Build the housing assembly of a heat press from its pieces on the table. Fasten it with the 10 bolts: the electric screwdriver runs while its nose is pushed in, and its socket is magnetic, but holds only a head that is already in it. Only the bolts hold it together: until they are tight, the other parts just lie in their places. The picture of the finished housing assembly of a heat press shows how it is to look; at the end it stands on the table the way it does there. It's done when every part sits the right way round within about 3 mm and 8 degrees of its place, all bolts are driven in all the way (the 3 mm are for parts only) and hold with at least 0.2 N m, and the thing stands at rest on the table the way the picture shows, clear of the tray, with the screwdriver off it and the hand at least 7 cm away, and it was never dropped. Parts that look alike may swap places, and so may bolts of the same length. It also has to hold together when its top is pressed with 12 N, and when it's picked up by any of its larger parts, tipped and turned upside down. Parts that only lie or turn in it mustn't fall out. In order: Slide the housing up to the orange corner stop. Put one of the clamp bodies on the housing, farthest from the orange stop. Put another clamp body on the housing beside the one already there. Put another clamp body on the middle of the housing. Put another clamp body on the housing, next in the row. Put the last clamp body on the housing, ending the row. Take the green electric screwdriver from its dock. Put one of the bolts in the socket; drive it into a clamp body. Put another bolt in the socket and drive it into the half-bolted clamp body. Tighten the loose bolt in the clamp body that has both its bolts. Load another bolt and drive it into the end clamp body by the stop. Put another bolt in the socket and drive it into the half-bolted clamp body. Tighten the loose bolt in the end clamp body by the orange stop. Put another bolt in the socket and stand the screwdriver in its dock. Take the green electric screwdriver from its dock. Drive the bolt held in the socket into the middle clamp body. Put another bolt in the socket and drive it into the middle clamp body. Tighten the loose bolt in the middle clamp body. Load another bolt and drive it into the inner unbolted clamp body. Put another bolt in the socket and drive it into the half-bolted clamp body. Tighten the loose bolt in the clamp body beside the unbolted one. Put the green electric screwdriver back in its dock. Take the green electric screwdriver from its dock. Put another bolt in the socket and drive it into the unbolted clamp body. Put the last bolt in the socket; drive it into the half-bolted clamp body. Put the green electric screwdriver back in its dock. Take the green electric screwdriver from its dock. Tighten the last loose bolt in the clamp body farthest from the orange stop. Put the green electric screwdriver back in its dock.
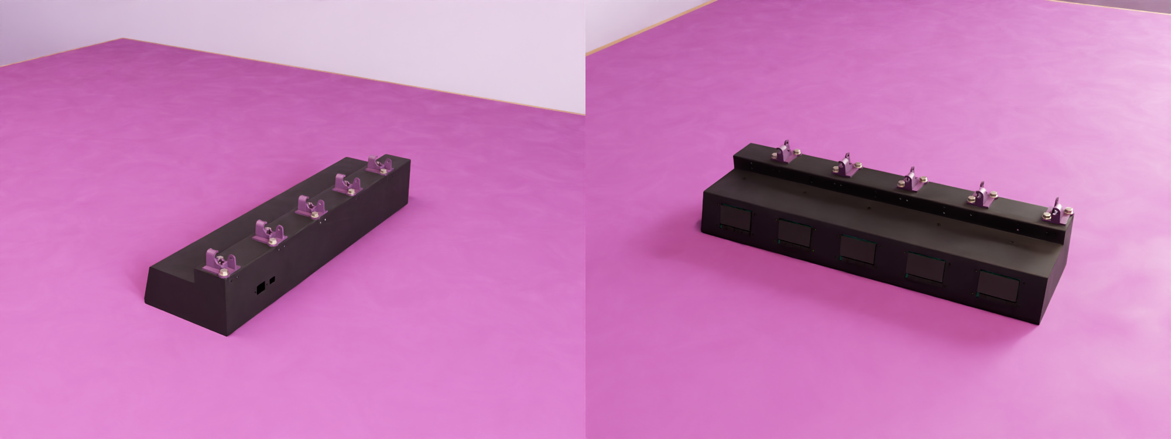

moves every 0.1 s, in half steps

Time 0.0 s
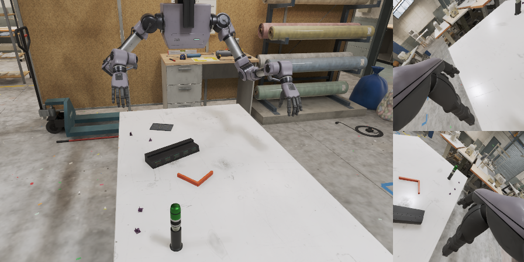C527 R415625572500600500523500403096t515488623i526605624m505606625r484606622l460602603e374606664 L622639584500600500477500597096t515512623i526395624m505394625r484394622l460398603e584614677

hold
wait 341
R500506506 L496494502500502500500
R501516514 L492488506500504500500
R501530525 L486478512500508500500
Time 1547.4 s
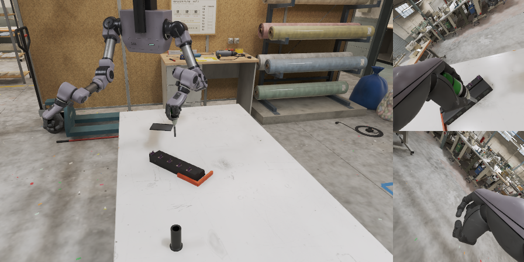C527 R318668571500600500419500442000t516536609i522557610m505544574r489540566l473538560e363619663 L474649578500600500569500572029t515480624i522436625m505437624r488457556l472460551e508630667

Li500516494
Li500516494
Li500516494
Li500516494 B500500502
Li500516495 B500499508
Li500516495 B499499514
Li500516494 B499498521
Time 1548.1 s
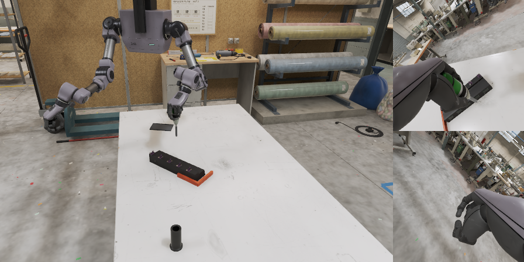C527 R321668569500600500420500440000t516536609i522557610m505544574r489540566l473538560e364619662 L477649579500600500568500574029t515480624i522436625m505436624r488457556l472460551e509630669

Lt503469490i500516494 B499498527
Lt502470491i500515495 B499497533
Li500515495m499514494 B499497539
Li500515495 B499496545
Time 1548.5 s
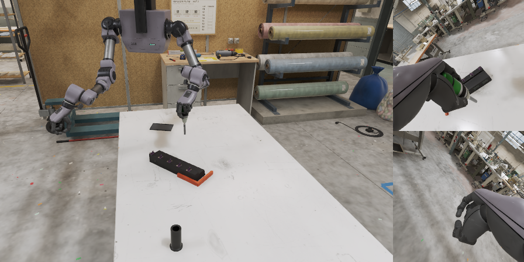C527 R335668560500600500426500433000t516536609i522557610m505544574r489540566l473538560e368619657 L489649585500600500560500580029t514480624i522436625m505436624r488457556l472460551e512630678

Lt503470491i500515494 B499496550
Lt503471492i500514495 B498495555
Li500514495 B498495560
R500500500 Li500514495 B498495564
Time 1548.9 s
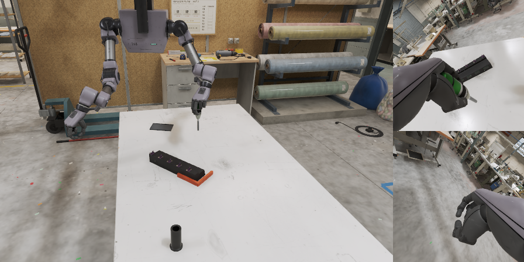C527 R360668549500600500438500422000t516536609i522557610m505544574r489540566l473538560e377619650 L508649599500600500546500589029t514480624i522436625m505436625r488457556l472460551e516630694

Li500514495 B498494569
Li500514495 B498494572
Li500514495 B498493575
Li500514495m499514493 B498493578
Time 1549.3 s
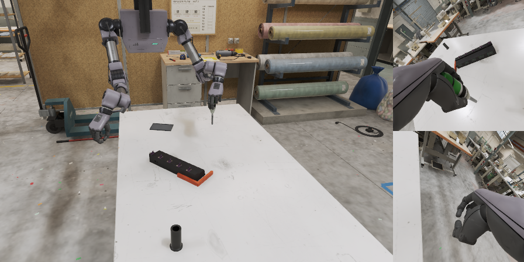C527 R395668541500600500456500410000t516536609i522557610m505544574r489540566l473538560e390618643 L529649621500600500526500597029t514480624i522436625m505436625r488457556l472460551e516630716

Lt504470491i500514495m499514493 B497493581
Li500514495 B497493582
Li500515495 B498493584
Lt503469490i500515494m499515493 B498493584
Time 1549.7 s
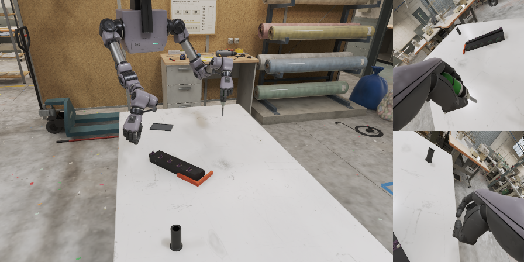C527 R437668541500600501480501402000t516536609i522557610m505544574r489540566l473538560e407618639 L547649652500600500502500600029t515480624i522436625m505437624r488457556l472460551e511630741

Lt503468490i500515494 B498493587
Li500515494 B498493586
L500498500501500499500t504467490i499516495 B497492586
Lt504467489i499516494 B497492585
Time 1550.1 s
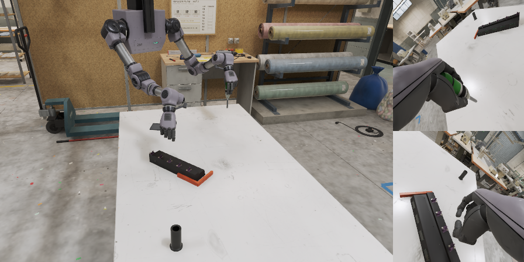C527 R479668552500600500505500400000t516536609i522557610m505544574r489540566l473538560e425618639 L557649687500600500476500597029t515480624i522436625m505437624r488457556l472460551e499630764

Li499516494 B498493583
B498494578
Lt503468490i500516495 B498494576
Li500516495 B498493574
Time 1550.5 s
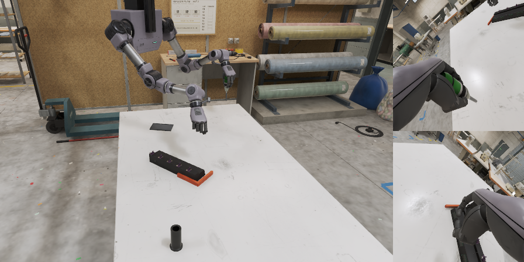C527 R515668572500600500529500404000t516536609i522557610m505544574r489540566l473538560e442618643 L558649722500600500453500588029t515480624i522436625m505437624r488457556l472460551e483630782

Li500516494 B498493571
Lt503470491i500515495 B498494566
Lt503471492i500515495m499514494 B498495563
Li500514495m499513494 B498496558
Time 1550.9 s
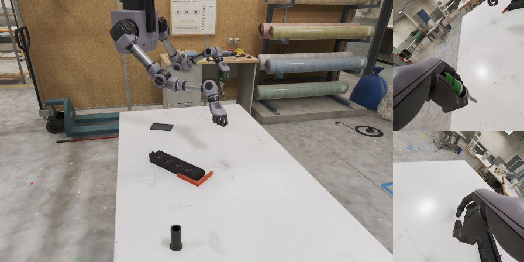C527 R541668595500600500548500412000t516536609i522557610m505544574r489540566l473538560e454618650 L552649751500600500436500577029t515480624i522436625m505437624r488457556l472460551e467630794

Lt503472492i500514495m499513494 B498496553
Li500514495m499513494 B499496548
Li500514495m499513494 B499496543
Li500514495m499513494 B499497537
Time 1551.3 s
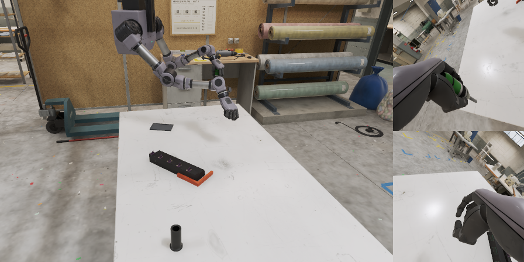C527 R556668614500600500561500421000t516536609i522557610m505544574r489540566l473538560e462618656 L544649770500600500425500567029t515480624i522436625m505437624r488457556l472460551e453630801

Lt503471492i500514495 B499497531
Li500514495 B499498525
Li500514495 B499498518
Li500514495m499513494 B499499512
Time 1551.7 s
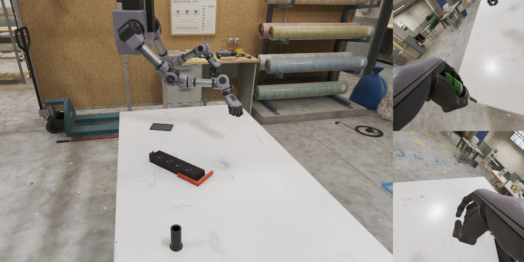C527 R563668626500600500567500426000t516536609i522557610m505544574r489540566l473538560e466618660 L539649780500600500420500561029t515480624i522436625m505437624r488457556l472460551e446630804

Li500514495m499513494 B500500506
Li500514495m499513494
Li500514495m499513494
Li500514495m499513494
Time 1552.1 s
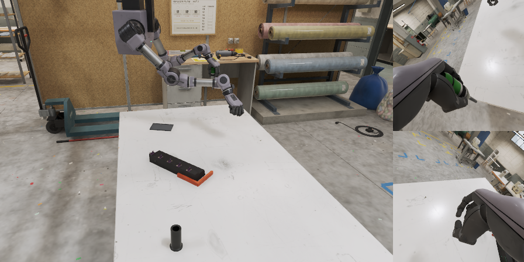C527 R564668627500600500568500426000t516536609i522557610m505544574r489540566l473538560e467619660 L538649782500600500420500560029t515480624i522436625m505437624r488457556l472460551e445630804

Li500514495m499513494
Li500514495m499513494
Li500514495m499513494
Li500514495m499513494
Li500514495m499513494
Li500514495m499513494
Li500514495m499513494
Li500514495m499513494
Li500514495m499513494
Li500514495m499513494
Li500514495m499513494
Li500514495m499513494
Li500514495m499513494
Li500514495m499513494
Li500514495m499513494
Li500514495m499513494
Li500514495m499513494
Li500514495m499513494
Li500514495m499513494
Li500514495m499513494
Li500514495m499513494
Li500514495m499513494
Li500514495m499513494
Li500514495m499513494
Li500514495m499513494
Li500514495m499513494
Li500514495m499513494
Li500514495m499513494
Li500514495m499513494
Li500514495m499513494
Li500514495m499513494
Li500514495m499513494
Li500514495m499513494
Li500514495m499513494
Li500514495m499513494
Li500514495m499513494
Li500514495m499513494
Li500514495m499513494
Li500514495m499513494
Li500514495m499513494
Li500514495m499513494
Li500514495m499513494
Li500514495m499513494
Li500514495m499513494
Li500514495m499513494
Lt502471492i500514495m499513494
Li500514495m499513494
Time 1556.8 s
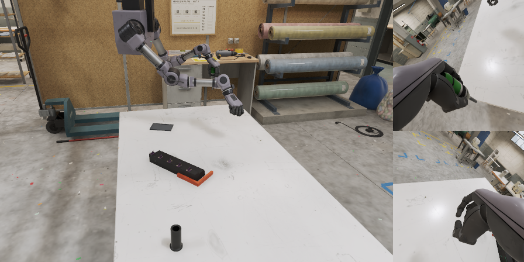C527 R564668627500600500568500426000t516536609i522557610m505544574r489540566l473538560e467619660 L538649782500600500420500560029t515480624i522436625m505437624r488457556l472460551e445630804

Li500514495m499513494
Li500514495m499513494
Li500514495m499513494
Li500514495m499513494
Li500514495m499513494
Li500514495m499513494
Li500514495m499513494
Lt504471491i500514495m499513494
Li500514495m499513494
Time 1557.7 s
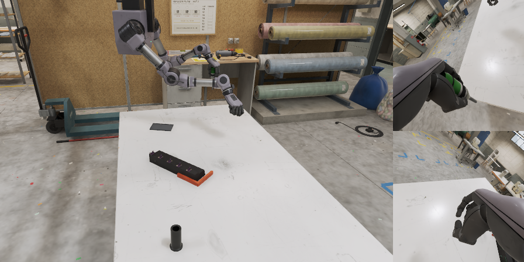C527 R564668627500600500568500426000t516536609i522557610m505544574r489540566l473538560e467619660 L538649782500600500420500560029t514480624i522436625m505436624r488457556l472460551e445630804

Lt504471492i500514495m499513494
Lt503469491i500515495m499514494
Lt503468490i500516494m499515493
Li500516494
Li500515494
Lt503469490i500515494m499514493
hold
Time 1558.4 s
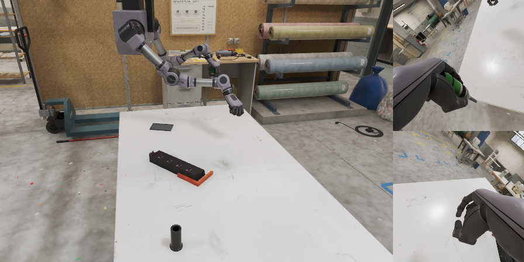C527 R564668627500600500568500426000t516536609i522557610m505544574r489540566l473538560e467619660 L538649782500600500420500560029t515480624i522436624m505437624r488457556l472460551e445630804

Lt504467489i500516494m499515493
Lt504466489i499517494
Lt504465488i499517494m500516492
Li499517494
Lt503466489i499517494m500515493
Lt503467489i499516494
Lt503468489i499516494
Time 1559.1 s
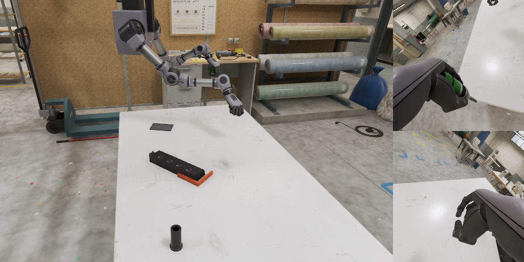C527 R564668627500600500568500426000t516536609i522557610m505544574r489540566l473538560e467619660 L538649782500600500420500560029t515480624i522436625m505436624r488457556l472460551e445630804

Lt503468490i500516495
Lt503469491i500515495m499514494
Li500515495
Lt503470491i500515495m499514494
Lt503471491i500515495
Lt503472492i500514495m499513494
Li500514495m499513494
Li500514495m499513494
Li500514495m499513494
Li500514495m499513494
Lt503471491i500514495m499513494
Li500514495
Li500515495m499514494
Lt503469491i500515495
Lt503469490i500516494
Li500515494m499514493
Lt503470491i500515495
Li500515495
Lt503468490i500516495m499515493
Li500516494
Li500516494
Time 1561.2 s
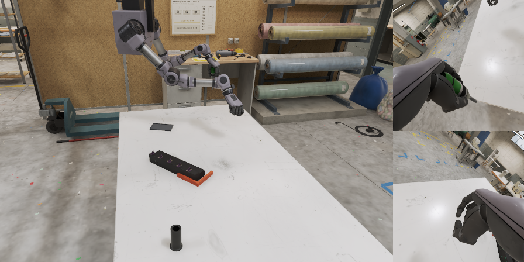C527 R564668627500600500568500426000t516536609i522557610m505544574r489540566l473538560e467619660 L538649782500600500420500560029t515480624i522436625m505436624r488457556l472460551e445630804

Lt503469490i500516494
Li500516494
Li500515494
hold
Lt503468490i500516495
Lt503467489i499516494
Lt503466489
Lt503467489i499517494
R497502500500496500500 L503496494499504499500i499516494
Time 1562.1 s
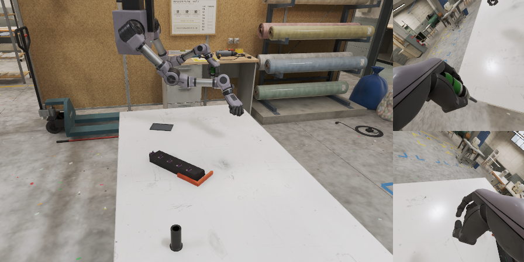C527 R564668627500600500568500427000t516536609i522557610m505544574r489540566l473538560e467619660 L538649782500600500420500560028t515480624i522436625m505436624r488457556l472460551e445630804

R494504500500492500500 L506492484497508500500t503468489i500516494
R489508498499484499500 L513484468494514497500t503468490i500516495
R486510495497476500500 L522474452490520496500i500516495
R481514494497470500500 L527464441489526498500t503469490i500516495
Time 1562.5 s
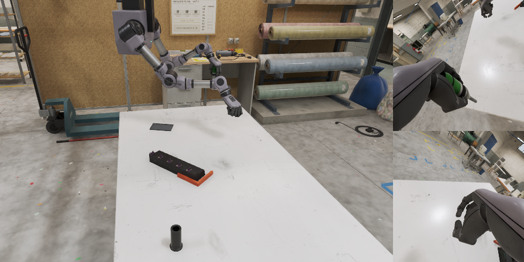C527 R561670627500600499577499437000t516536609i522557610m505544574r489540566l473538560e463622660 L541646773501600495428504569029t515480624i522436625m505436624r488457556l472460551e449630800

R480516495497468500500 L532458432487530496500t503470491i500515495m499514494
R480516495496466499500 L532458429486532495500t503471491i500515495m499514494
R481516494497464497500 L528462431487532496500i500514495m499513494
R480518493499464499500 L529462429487532496500t503472492i500514495m499513494
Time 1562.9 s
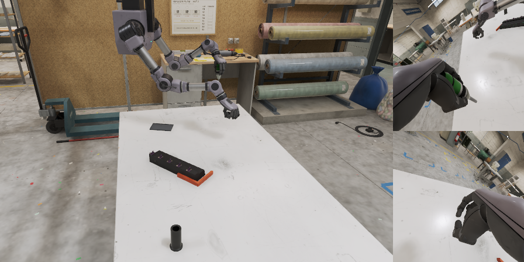C527 R556674625501600497591497459000t516536609i522557610m505544574r489540566l473538560e456627657 L547637758501599485447514584029t515480624i522436625m505436624r488457556l472460551e462628789

R480520493497466500500 L532462429486532495500i500514495m499513494
R481520494497466500500 L528466431486532495500i500514495m499513494
R479520497499464499500 L526470429486532495500i500514495m499513494
R477520496499464499500 L526472426486532495500i500514495m499513494
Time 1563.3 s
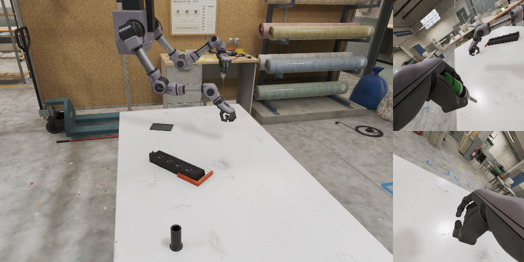C527 R552678624503600495599496484000t516536609i522557610m505544574r489540566l473538560e450631652 L553631742500597474469525592029t515480624i522436625m505436624r488457556l472460551e474623778

R478516494497466500500 L526468429487532496500i500514495m499513494
R478516494497464500500 L532464429487532496500i500514495m499513494
R481516494499464499500 L534462426486532495500i500514495m499513494
R478518494497466500500 L532464426486530495500i500514495m499513494
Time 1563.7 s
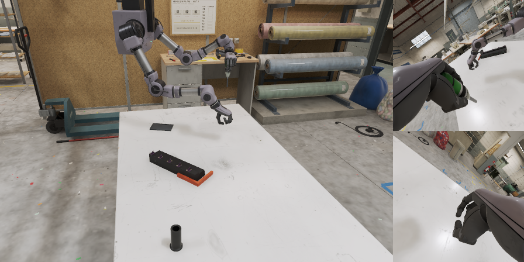C527 R547682623505600493599496511000t516536609i522557610m505544574r489540566l473538560e445632647 L560624725495593464493535593029t515480624i522436625m505436624r488457556l472460551e486612768

R476518494497466500500 L529466429487530496500i500514496
R477518496499468499500 L529468435487530496500i500514496
R480516495499470499500 L529468438488528495500i500514495m499513494
R487510496499476501500 L523476453491520495500t502473492i500513495
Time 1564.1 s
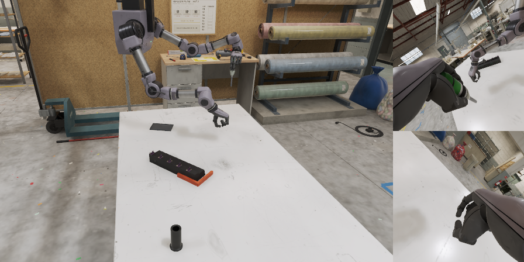C527 R543685622507599492594496534000t516536609i522557610m505544574r489540566l473538560e441633641 L565617711489590458514543589029t515480624i522436625m505437624r488457556l472460551e497595759

R490508496499484501500 L515482468494514497500t502474493i500513496m499512495
R494504497500492500500 L508490485497506500500t502473493i500513496m499512495
Lt503472492i500514495m499513494
Li500513495m499513494
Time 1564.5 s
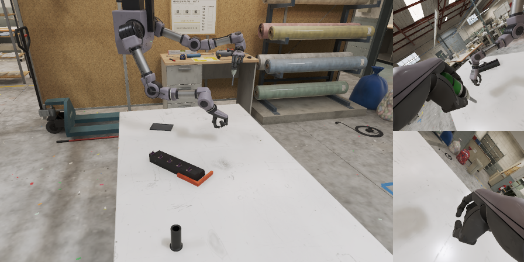C527 R542686621507599492592497539000t516536609i522557610m505544574r489540566l473538560e441633639 L567616708487589456518545587029t515480624i522436625m505437624r488457556l472460551e501585756

Li500513495
Lt503470491i500514495
Lt503467490i500515495m499515494
Lt504467489i500516494m500515493
Li500516494
Lt504468490i500515495 B506500501
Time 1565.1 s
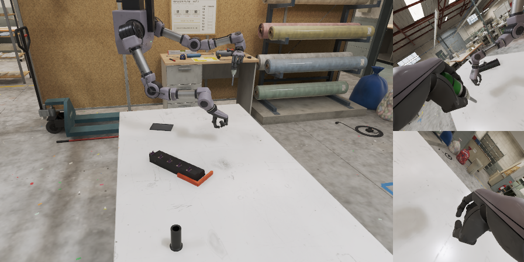C527 R542686621507599492592497539000t516536609i522557610m505544574r489540566l473538560e441633639 L567616708487589456517545587028t515480624i522436625m505437624r488457556l472460551e501585756

Lt503468490i500515495 B517501502
Li500515495m499514494 B530501504
Lt503469491i500515495 B542501505
Lt503470491i500514495m499513494 B552502507
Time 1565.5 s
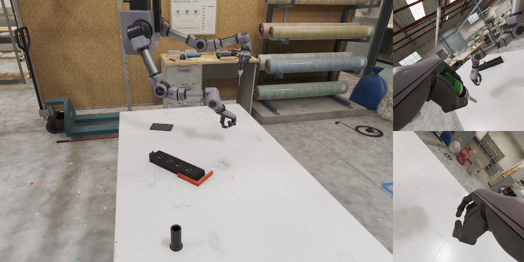C527 R557686622507599492592497540000t516536609i522557610m505544574r489540566l473538560e453633639 L581616709488589456516545588029t515480624i522436625m505437624r488457556l472460551e512585756

Lt503471491i500514495m499513494 B559503508
R504498501 Li500514495m499513494 B562503508
Li500514495m499513494 B564502508
Li500514495m499513494 B562502508
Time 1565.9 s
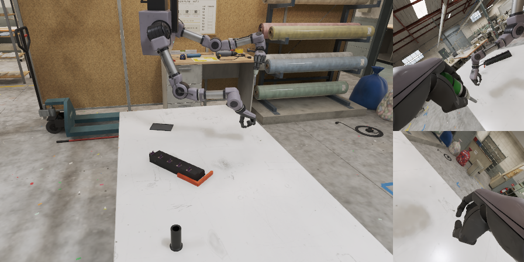C527 R587686624507599492590496542000t516536609i522557610m505544574r489540566l473538560e482633638 L609616712489589456514545588029t515480624i522436625m505437624r488457556l472460551e537585757

Li500514495m499513494 B555502507
Li500514495m499513494 B547502506
Li500514495m499513494 B537501505
Li500514495m499513494 B527501504
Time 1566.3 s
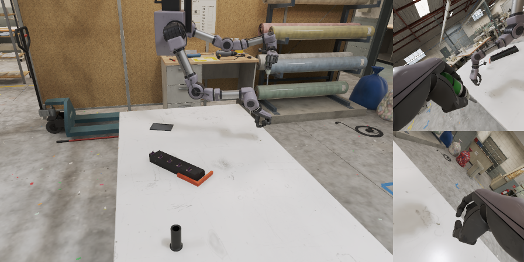C527 R608686626507599493590497544000t516536609i522557610m505544574r489540566l473538560e504633638 L628616714490589456513545588029t515480624i522436625m505437624r488457556l472460551e558585758

Li500514495m499513494 B513501502
Li500514495m499513494
Li500514495m499513494
Li500514495m499513494
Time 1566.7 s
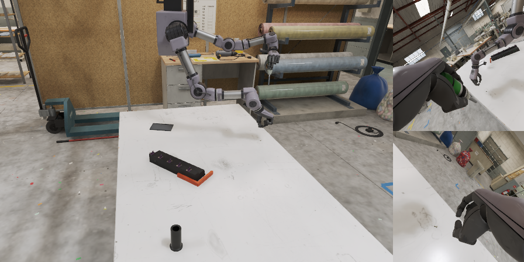C527 R609686626507599493590497544000t516536609i522557610m505544574r489540566l473538560e508633638 L629616714490589456512545588029t515480624i522436625m505437624r488457556l472460551e561585759

Li500514495m499513494
Li500514495m499513494
Li500514495m499513494
Li500514495m499513494
Li500514495m499513494
Li500514495m499513494
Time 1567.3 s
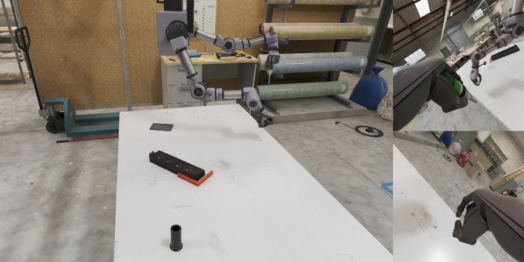C527 R609686626507599493590497544000t516536609i522557610m505544574r489540566l473538560e508633638 L630616714490589456512545588029t515480624i522436625m505437624r488457556l472460551e561585758

Li500514495m499513494
Li500514495m499513494
Li500514495m499513494
Li500514495m499513494
Li500514495m499513494
Li500514495m499513494
Li500514495m499513494
Li500514495m499513494
Li500514495m499513494
Li500514495m499513494
Li500514495m499513494
Li500514495m499513494
R500504500 Li500514495m499513494
R500514500 Li500514495m499513494
R500528500 Li500514495m499513494
R499544501 Lt502471491i500514495m499513494
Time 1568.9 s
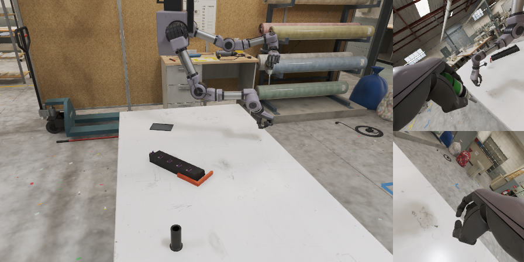C527 R609689626507599493590497544000t516536609i522557610m505544574r489540566l473538560e508633639 L630616714490589456512545588029t515480624i522436625m505437624r488457556l472460551e561585759

R497554500 Li500514495m499513494
R497556497 Li500514495m499513494
R500550497 Li500514495m499513494
R500536500 Li500514495m499513494
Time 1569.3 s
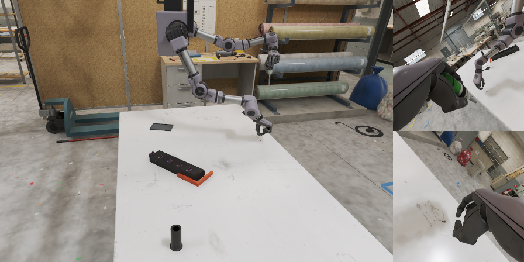C527 R609701626507599493590497544000t516536609i522557610m505544574r489540566l473538560e511632639 L629616714490589456512545588029t514480624i522436625m505437624r488457556l472460551e561585759

R500522500 Lt503470491i500514495m499513494
Li500514495m499513494
R500502500 Li500514495m499513494
Li500514495m499513494
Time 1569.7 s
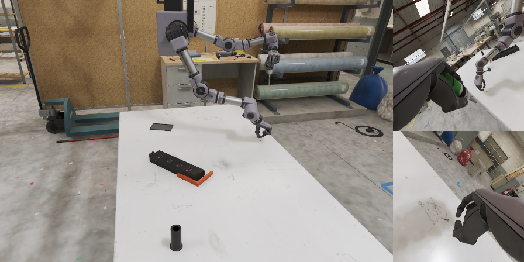C527 R609704626507599493590497544000t516536609i522557610m505544574r489540566l473538560e512631640 L630616714490589456512545588029t514480624i522436625m505437624r488457556l472460551e561585759

Li500514495m499513494
Li500514495m499513494
Li500514495m499513494
Li500514495m499513494
Li500514495m499513494
Li500514495m499513494
Li500514495m499513494
Lt504471491i500514495m499513494
Li500514495m499513494
Li500514495m499513494
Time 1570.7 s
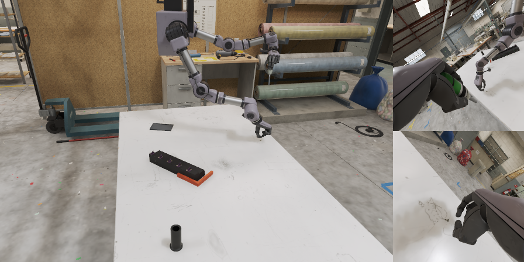C527 R609704626507599493590497544000t516536609i522557610m505544574r489540566l473538560e511632640 L630616714490589456512545588029t515480624i522436625m505437624r488457556l472460551e561585759

Lt503470491i500514495m499513494
R500500500 Li500514495m499513494
R499506504 Li500514495m499513494
R498512509 Li500514495m499513494
R494518513 Li500514495m499513494
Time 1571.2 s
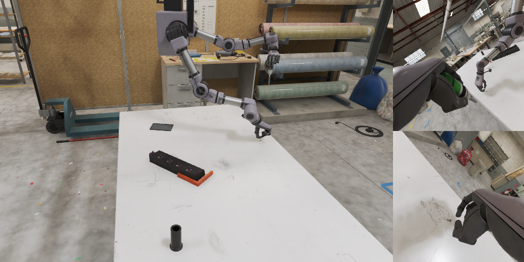C527 R608706627507599493590497544000t516536609i522557610m505544574r489540566l473538560e511632640 L630616714490589456512545588029t515480624i522436625m505437624r488457556l472460551e561585758

R492520515 Li500514495m499513494
R493522510 Li500514495m499513494
R497518506 Li500514495m499513494
R502510504 Li500514495m499513494
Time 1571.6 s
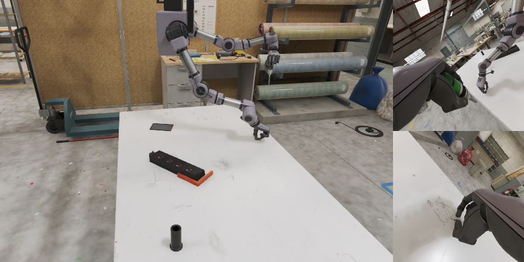C527 R607710629507599493590497544000t516536609i522557610m505544574r489540566l473538560e511632642 L630616714490589456512545588029t515480624i522436625m505437624r488457556l472460551e561585759

R501506501 Li500514495m499513494
R501502501 Li500514495m499513494
Li500514495m499513494
Lt502470491i500514495m499513494
Li500514495m499513494
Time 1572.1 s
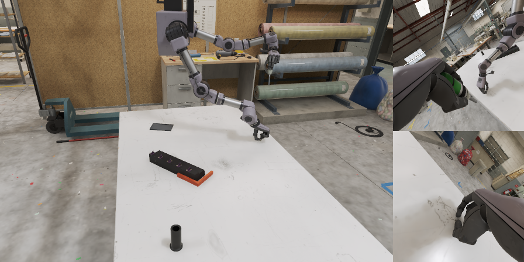C527 R607710629507599493590497544000t516536609i522557610m505544574r489540566l473538560e512632642 L630616714490589456512545588029t515480624i522436625m505437624r488457556l472460551e561585759

Li500514495m499513494
Li500514495m499513494
Li500514495m499513494
R500502500 Li500514495m499513494
Li500514495m499513494
R500502500 Li500514495m499513494
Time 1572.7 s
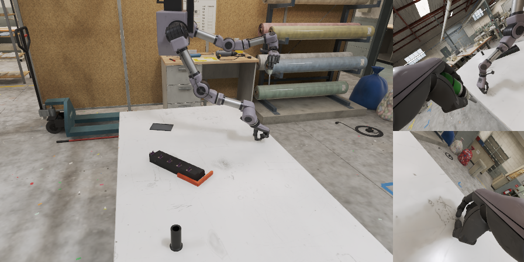C527 R607711629507599493590497544000t516536609i522557610m505544574r489540566l473538560e512632642 L629616714490589456512545588029t515480624i522436625m505437624r488457556l472460551e561585759

R500502500 Li500514495m499513494
R500504500 Li500514495m499513494
Li500514495m499513494
R503502500 Li500514495m499513494
